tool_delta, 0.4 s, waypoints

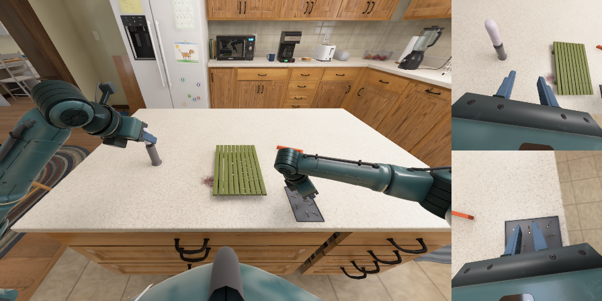R 300 456 328, 61 79 7, 11 0 -99, 22. L -246 258 376, 11 76 64, 98 0 -17, 45. Base. Head 0 39. Camera 520, 0 63 78, 100 0 0

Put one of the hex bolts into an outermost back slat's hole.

R488499516497500505500 L500500500 B500500500 E499500
